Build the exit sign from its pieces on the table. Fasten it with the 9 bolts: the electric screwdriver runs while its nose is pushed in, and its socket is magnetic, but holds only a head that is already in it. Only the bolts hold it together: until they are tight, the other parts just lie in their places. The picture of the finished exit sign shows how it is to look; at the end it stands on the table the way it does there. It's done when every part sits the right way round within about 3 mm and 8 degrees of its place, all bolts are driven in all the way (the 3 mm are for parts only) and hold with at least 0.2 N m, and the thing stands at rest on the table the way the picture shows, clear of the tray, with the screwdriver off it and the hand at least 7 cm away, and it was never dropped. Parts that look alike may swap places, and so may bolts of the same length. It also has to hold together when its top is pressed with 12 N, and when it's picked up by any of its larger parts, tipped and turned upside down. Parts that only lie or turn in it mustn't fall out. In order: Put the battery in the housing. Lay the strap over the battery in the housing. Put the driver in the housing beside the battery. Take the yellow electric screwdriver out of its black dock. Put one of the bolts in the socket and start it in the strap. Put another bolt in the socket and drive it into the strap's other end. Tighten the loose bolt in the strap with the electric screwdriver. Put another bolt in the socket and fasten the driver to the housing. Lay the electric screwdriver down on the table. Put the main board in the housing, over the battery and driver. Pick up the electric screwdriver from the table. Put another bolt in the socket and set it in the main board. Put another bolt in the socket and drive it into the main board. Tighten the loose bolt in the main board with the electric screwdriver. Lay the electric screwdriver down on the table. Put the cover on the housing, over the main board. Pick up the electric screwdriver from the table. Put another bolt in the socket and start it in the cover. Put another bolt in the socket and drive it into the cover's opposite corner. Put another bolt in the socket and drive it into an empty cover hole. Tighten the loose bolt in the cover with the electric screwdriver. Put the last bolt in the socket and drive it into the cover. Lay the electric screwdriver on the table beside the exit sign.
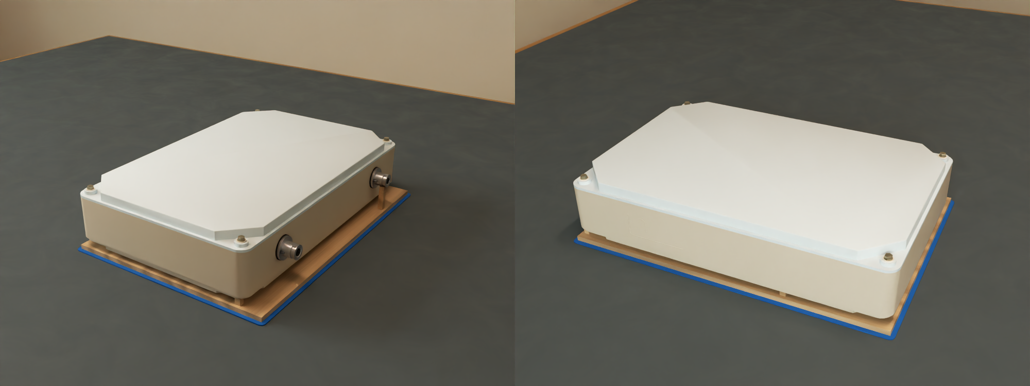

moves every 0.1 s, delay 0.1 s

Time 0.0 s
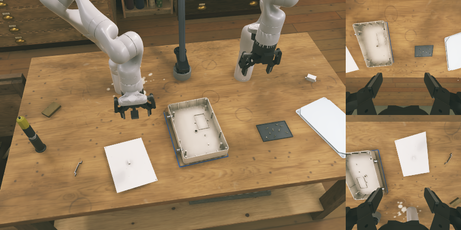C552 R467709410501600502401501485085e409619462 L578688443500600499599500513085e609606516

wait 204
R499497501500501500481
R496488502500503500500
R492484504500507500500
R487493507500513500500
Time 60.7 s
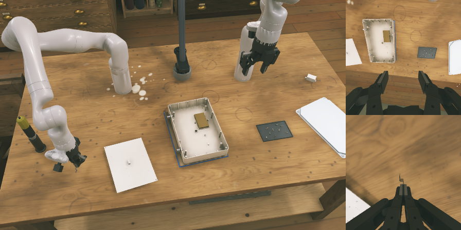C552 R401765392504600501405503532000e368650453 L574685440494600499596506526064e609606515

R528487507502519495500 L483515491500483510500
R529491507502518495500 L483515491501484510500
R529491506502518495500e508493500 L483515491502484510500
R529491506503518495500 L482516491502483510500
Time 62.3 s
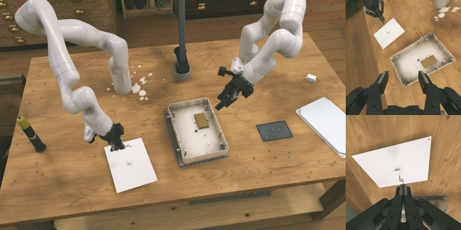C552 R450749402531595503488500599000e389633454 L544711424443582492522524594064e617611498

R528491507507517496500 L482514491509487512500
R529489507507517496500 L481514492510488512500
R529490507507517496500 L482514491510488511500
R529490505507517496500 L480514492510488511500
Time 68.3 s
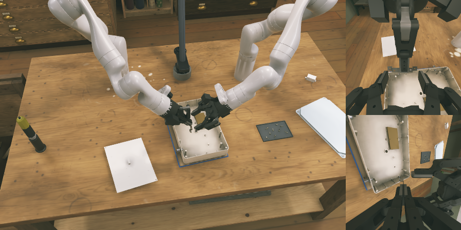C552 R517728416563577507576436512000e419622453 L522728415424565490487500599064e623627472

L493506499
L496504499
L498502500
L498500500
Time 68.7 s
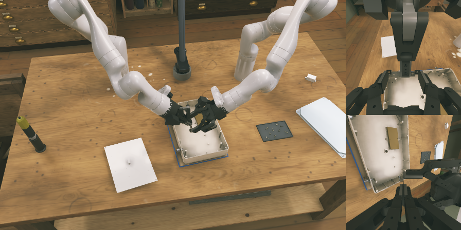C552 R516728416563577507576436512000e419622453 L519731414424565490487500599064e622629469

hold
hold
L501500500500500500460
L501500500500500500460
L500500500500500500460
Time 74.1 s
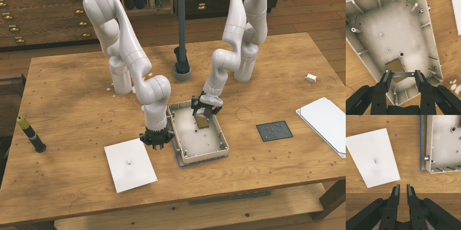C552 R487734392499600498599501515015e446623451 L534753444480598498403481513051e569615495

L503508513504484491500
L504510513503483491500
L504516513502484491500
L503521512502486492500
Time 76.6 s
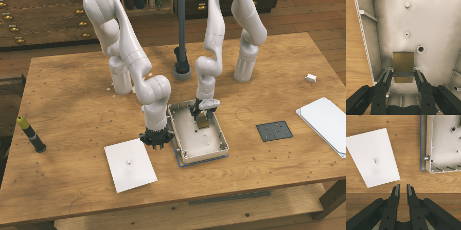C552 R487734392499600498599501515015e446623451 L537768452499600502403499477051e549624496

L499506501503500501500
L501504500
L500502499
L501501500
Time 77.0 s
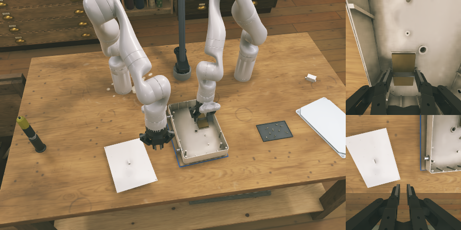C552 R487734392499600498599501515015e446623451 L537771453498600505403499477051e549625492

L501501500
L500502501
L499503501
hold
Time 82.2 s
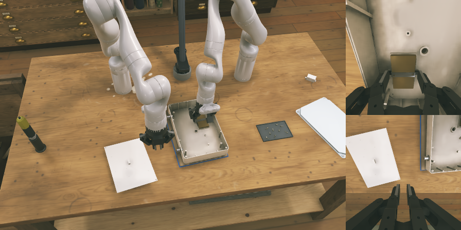C552 R487734392499600498599501515015e446623451 L537773453498600505403499477061e548627491

L500482501
L504468501500501500505
L512460503
L527467502500503500500
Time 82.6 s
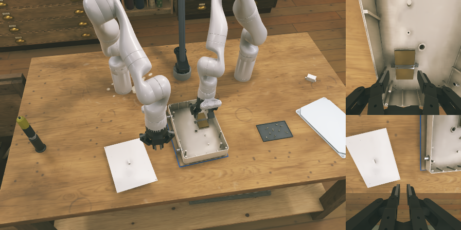C552 R487734392499600498599501515015e446623451 L538763453498600505403499478061e551623495

L543486504500505500500e525486507
L553500504500506499497
L553503505500506500500
L553502504500506500500
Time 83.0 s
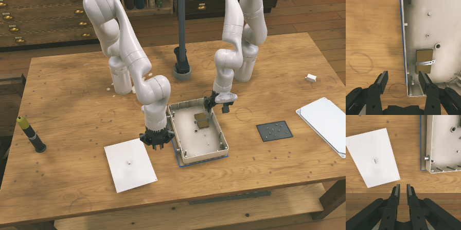C552 R487734392499600498599501515015e446623451 L556757454498600505401499485066e563616499

L554500503500506500500
L554500501500507499500
L555501500499507499500
L555501498499506500500
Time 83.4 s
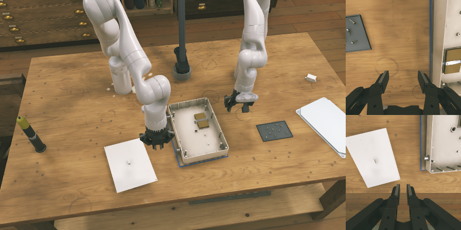C552 R487734392499600498599501515015e446623451 L579758455499600505400499495063e575613497

L555500498500506500500
L554501500500506499500
L553502503499506499500
L553502507499506500500
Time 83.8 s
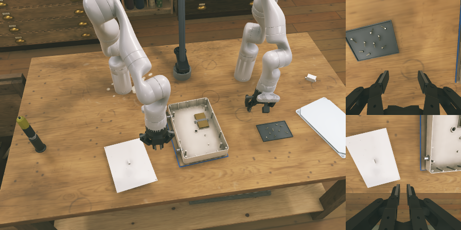C552 R487734392499600498599501515015e446623451 L602758455499600504400499504063e587612494

L553502510500506500500
L552501513500506499500e524501497
L551502516500506499500
L549501520499506500500
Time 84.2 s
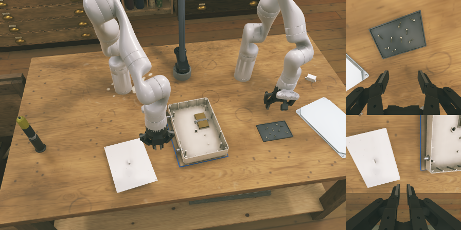C552 R487734392499600498599501515015e446623451 L625759459500600504401499513063e598612493

L547501523500506500500
L545500527500506500500
L545501530500507500500
L544501533499507499500
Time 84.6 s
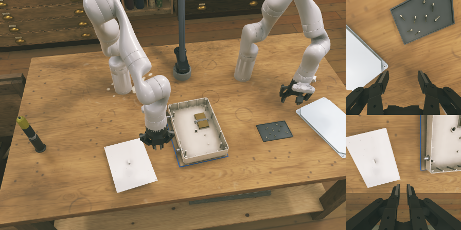C552 R487734392499600498599501515015e446623451 L645759469499600503403499523063e611612495

L543501535499506499500
L539502538500506500500
L536503541500506500500
L533502543500506500500e522501516
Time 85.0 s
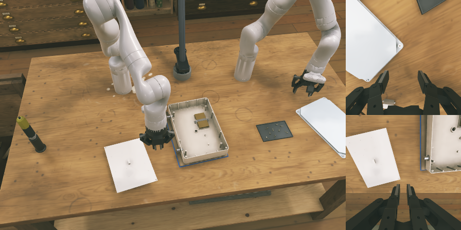C552 R487734392499600498599501515015e446623451 L662760484500600502405499532063e623612501

L531500544500506500500
L530500545500506500500
L528500545500506500500
L528500545500506500500
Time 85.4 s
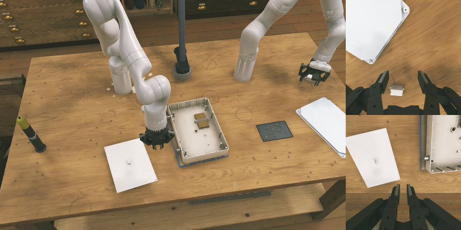C552 R487734392499600498599501515015e446623451 L676760503500600502409499541063e632613509

L530501544500506500500
L528503542500506500500
L525504536500505500500
L518508525500503500500
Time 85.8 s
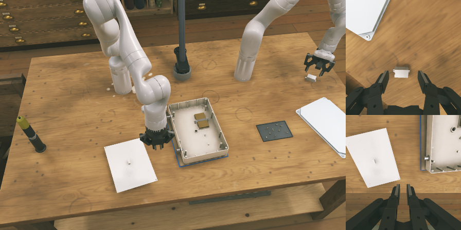C552 R487734392499600498599501515015e446623451 L688761521500600501413499549063e642614519

L509514512500502500500
L503512503
L500505501
hold
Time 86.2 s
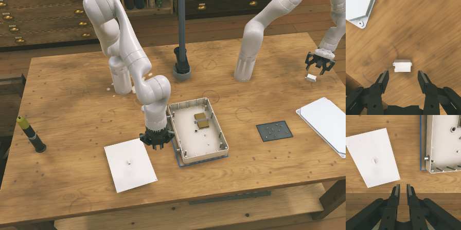C552 R487734392499600498599501515015e446623451 L691765526499600501414499551063e649618523

L499500500
hold
hold
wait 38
L500507500
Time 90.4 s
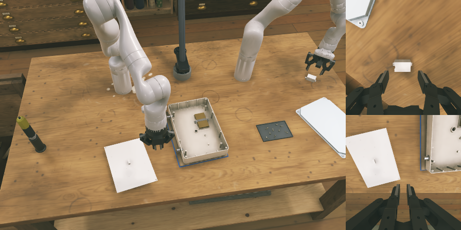C552 R487734392499600498599501515015e446623451 L691765526500600501414499551063e649618523

L500516500500499499500
L500521500
L502518499
L501513499
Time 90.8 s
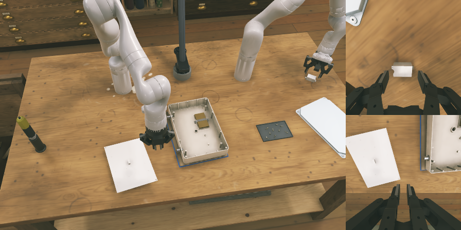C552 R487734392499600498599501515015e446623451 L691772526500600501414500551063e653620523

L500509500
L500506500
L499504500
L500502500
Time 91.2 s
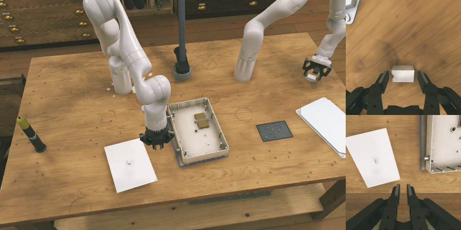C552 R487734392499600498599501515015e446623451 L691776526500600501414500550063e657623523

hold
hold
L500500500500500500460
L500500500500500500460
L500500500500500500460
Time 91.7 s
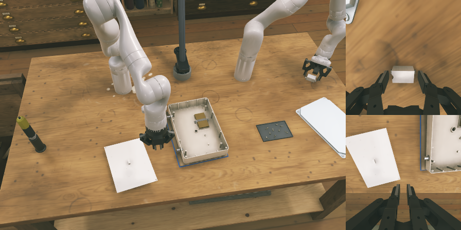C552 R487734392499600498599501515015e446623451 L692776526500600501414500550063e658623523

L500500500500500500460
L500500501500500500490
L500500500500500500490
L500500500500500500490
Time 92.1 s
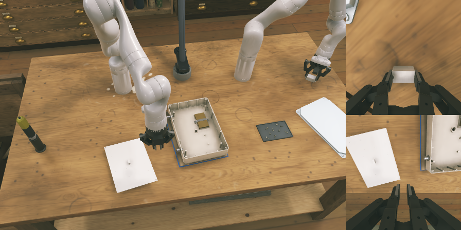C552 R487734392499600498599501515015e446623451 L692776526500600501414500551044e658623523

hold
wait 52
R500493500 L500493500e494497494
R500483500500501500540 L500483499
R495469501498506499540 L502474489500496500500
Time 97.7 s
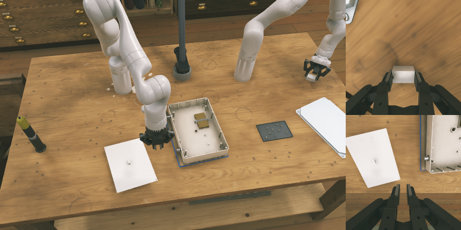C552 R487734392499600498599501515015e446623451 L691775526500600501414500551044e657623522

R488461503497511497540 L503471476500491500500
R481458503496515496540 L504477463501488500500
R479462504497516496522 L503489455501486501500e487501464
R478466505497516495500 L499498452501484501500
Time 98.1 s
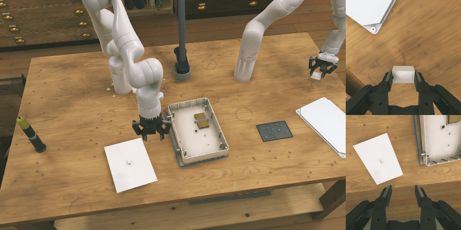C552 R482718392502600494600498501056e442616462 L693764517501600501409501541044e647618515

R475470506497516495500 L492500452500484500500
R474473507497516495500 L486499453500484500500
R474476507497516494500 L480500455500484500500
R471478507497516494500 L477500457500484500500
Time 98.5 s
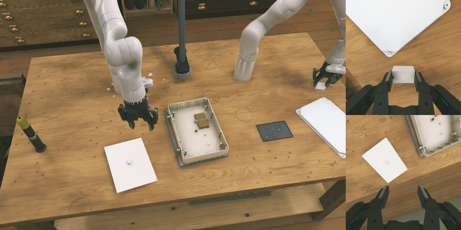C552 R472705395507599488597490477062e436610475 L690763497499600502402499518044e642619501

R469482506497516494500 L474499459499485500500
R469484506498516494500 L474498459499485499500e473501475
R465488508498516494500 L473497460500485499500
R463491510498515493500 L471498461500485500500
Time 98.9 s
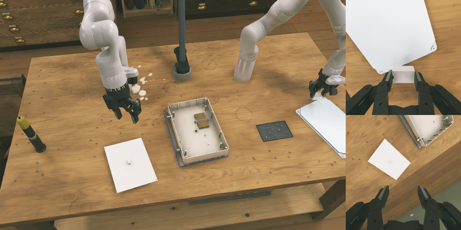C552 R459697398512597481587480455062e432606489 L679763480500600501400500494044e632619490

R462494510498515493500 L469498463500484500500
R462497510499515492500 L467498465500484500500
R461499511499515492500 L466498467500485500500
R459500512499515492500 L465499469500485500500
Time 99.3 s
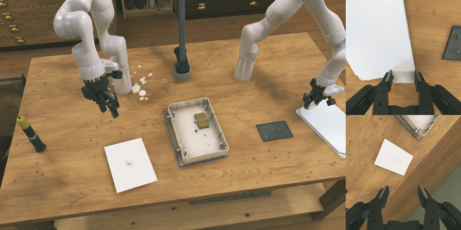C552 R443694402518595475572470438062e431604500 L666762464500600501404500471044e619620482

R458500512499515492500 L464499471500484500500
R457499512499515492500 L462498474500484500500
R458500512499515491500 L460497476499485500500
R458499512500515491500 L458497479500485500500
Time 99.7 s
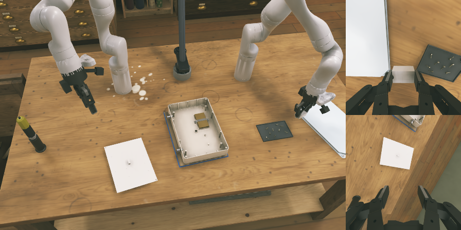C552 R425694408522592469553461424062e431604505 L650761452499600501414500450044e605620477

R459499511500514491500 L457497481500485500500e463502498
R460500510500514491500 L455497483500485500500
R462501510501514490500 L454498485500485500500
R462501509501513490500 L454498487500485500500
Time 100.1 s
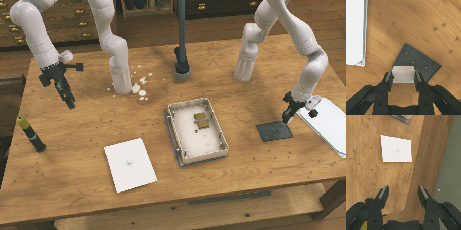C552 R407694413527589463530455416062e429604505 L632760444499600500427500431044e590621477

R461501507500513490500 L455498488500485500500
R460500507500513490500 L455497489500485501500
R460500509501513489500 L455497489500485501500
R459500510502513489500 L454498491500485500500e464506508
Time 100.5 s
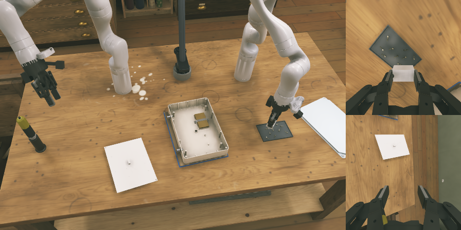C552 R391694417532584457506453412062e423605499 L612759439499600500445499417044e576621480

R459502509502513489500e470507486 L454498493500485500500
R461504508501512489500 L454498495500486500500
R463507509501512489500 L454497495500486500500
R464510510502512488500 L453499495500485500500
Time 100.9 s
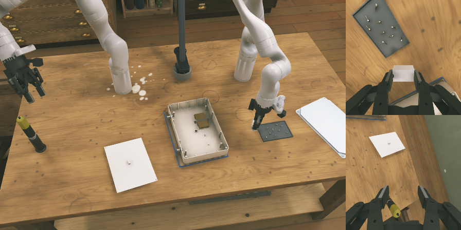C552 R373694421537580452481456412062e411608492 L592758436499600499464499407044e561623484

R466514509502512488500 L454499495500484500500
R469518508502512488500 L454499494500485500500
R472521506502512487500 L454498492501485501500
R473526506502512487500 L453498490500485501500e469516509
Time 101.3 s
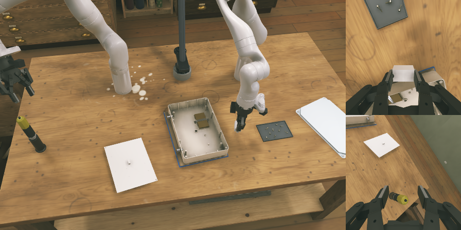C552 R359700425541575448459464416062e397613487 L572757434499600499487499401044e548627490

R476530506502511487500 L453499490500485500500
R479534506502511487500 L453499490500485500500
R481539506503511487500 L456502489500485500500
R481543505503512486500 L465513492500488501500
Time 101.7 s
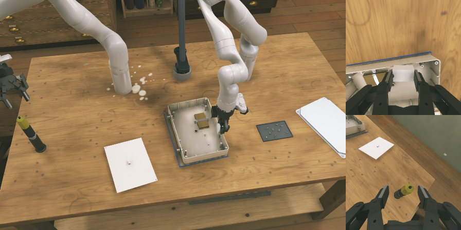C552 R348712428546568443440477424062e381622483 L552756430500600499509499400044e535634494

R483543503503511486500 L475523495500492501500
R487539502503510487500 L487523497500496501500
R492532500502508489500 L495517498
R497523496501505494500 L500511498
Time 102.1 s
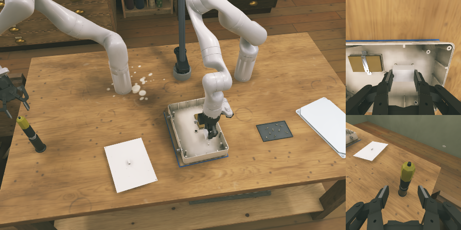C552 R341730430550561438425494434062e365635480 L540764428499600500522500403044e528642492

R502514493501502498500 L500507500
R504507492 L500504500
R504505495 L501503499
R502502498
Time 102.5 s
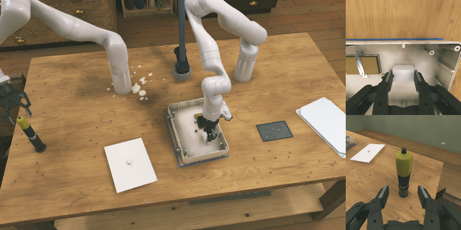C552 R341738427551559437422500437062e361640478 L539767427499600499522500403044e527644491

R501500498500500500500 L500500500500499500500
hold
hold
hold
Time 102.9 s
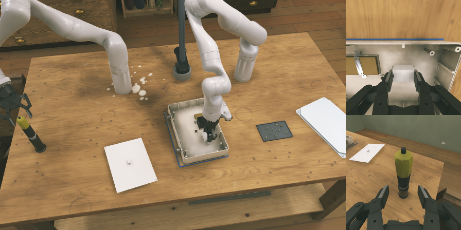C552 R342738426551559437422500437062e361640478 L540768427499600499523500403044e527644490

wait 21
R501501499
R503505495500497499500 L501503500
R506509489499495499500 L501505499500501499500
R510512486499496499500 L501505500
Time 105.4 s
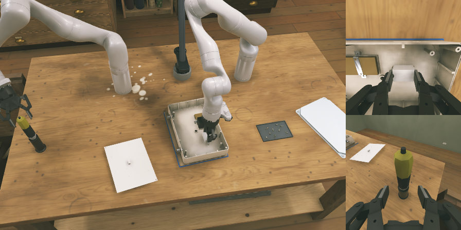C552 R343739425553558438424500435062e361641477 L540768427499600499523500403044e527644490

R511511486499498500500 L500503500
R510509489 L500502500
R507506492500499500500 L501502500
R504503495
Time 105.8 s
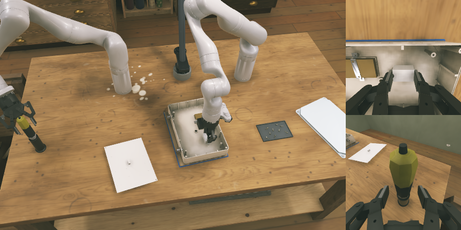C552 R347744420555557439426500433062e360644473 L540770427500600499522499403044e526645490

R503504496
hold
R501501499
hold
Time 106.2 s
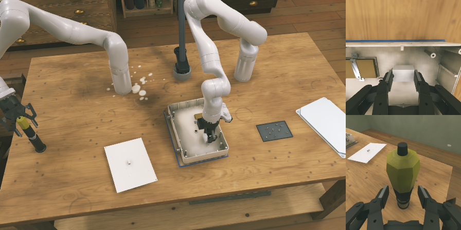C552 R348745418555557440426500432062e360645472 L540770427500600499522499403044e526645490

R500500500500500500460
R500500500500500500460
R500500500500500500460
hold
R500500500500500500460
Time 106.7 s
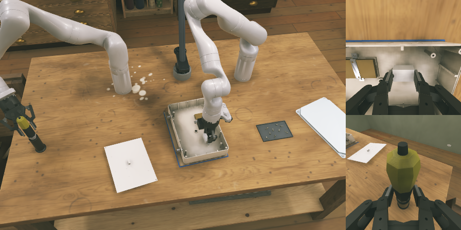C552 R348745418555557440426500432034e360645472 L540770427500600499522499403044e526645490

R500500500500500500490
R500500500500500500490
R500500500500500500490
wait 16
L500500500500500500515
hold
hold
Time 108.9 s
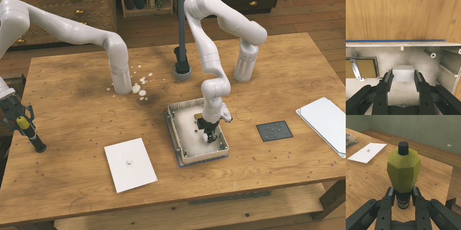C552 R348745418555557440426500432034e360645472 L540770427500600499522499403056e526645490

hold
L500496500
L500486500
L501473500500501500460
